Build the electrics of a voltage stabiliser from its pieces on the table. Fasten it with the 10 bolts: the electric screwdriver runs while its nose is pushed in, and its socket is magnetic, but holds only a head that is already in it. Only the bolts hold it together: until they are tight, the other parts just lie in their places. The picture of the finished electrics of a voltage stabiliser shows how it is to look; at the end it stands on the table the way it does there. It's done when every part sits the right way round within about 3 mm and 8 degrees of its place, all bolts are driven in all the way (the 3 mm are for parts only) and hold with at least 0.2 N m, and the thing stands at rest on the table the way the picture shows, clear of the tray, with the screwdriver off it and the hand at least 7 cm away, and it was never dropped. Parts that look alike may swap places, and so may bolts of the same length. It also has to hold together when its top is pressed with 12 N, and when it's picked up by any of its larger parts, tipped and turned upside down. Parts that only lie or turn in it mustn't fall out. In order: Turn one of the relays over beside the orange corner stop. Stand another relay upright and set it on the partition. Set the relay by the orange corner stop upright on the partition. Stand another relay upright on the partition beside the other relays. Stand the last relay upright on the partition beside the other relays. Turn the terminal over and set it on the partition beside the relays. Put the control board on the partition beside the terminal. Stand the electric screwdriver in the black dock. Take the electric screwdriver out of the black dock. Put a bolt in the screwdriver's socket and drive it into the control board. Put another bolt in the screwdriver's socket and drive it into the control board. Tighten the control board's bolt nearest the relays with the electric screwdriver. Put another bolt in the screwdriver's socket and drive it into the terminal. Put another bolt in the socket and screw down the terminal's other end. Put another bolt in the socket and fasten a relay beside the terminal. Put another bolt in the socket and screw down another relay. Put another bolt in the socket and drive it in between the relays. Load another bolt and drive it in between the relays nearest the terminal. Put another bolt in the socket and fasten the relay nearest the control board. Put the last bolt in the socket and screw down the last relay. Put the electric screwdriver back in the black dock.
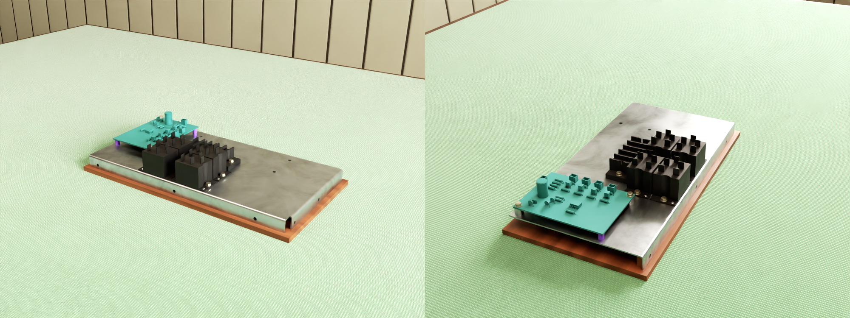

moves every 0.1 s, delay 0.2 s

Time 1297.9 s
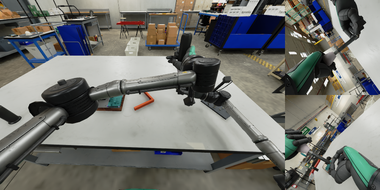C543 R545575343405492470470500596000t517540606i519552608m507544563r490543556l478542551e604582250 L534543354446516583416494446000t516438616i522453618m505468616r490463575l477464572e458544296 E502529

L505498503502518501500
Rt503512494 L505498503501518500500
L505498503501517500500
L505498502502517500500
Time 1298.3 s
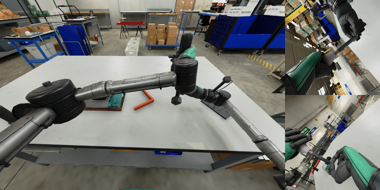C543 R545575343405492470470500596000t517540606i519552608m507544563r490543556l478542551e604582250 L537542355468513594405495469000t516438616i522453618m505468616r490463575l477464572e448546297 E502529

L506498501502518500500
L506498501502518500500
L506497501501518501500
L505498500501517501500
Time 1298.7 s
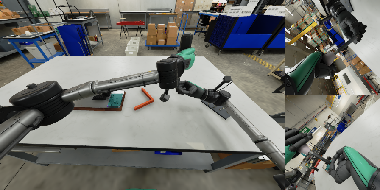C543 R545575343405492470470500596000t518540606i519552608m507544563r490543556l478542551e604582250 L541542356492510599400495493000t516438616i522453618m505468616r490463575l477464572e439547296 E502529

L506498500502517500500
L506498500502518500500
L506498500501518500500
L506498499501518500500
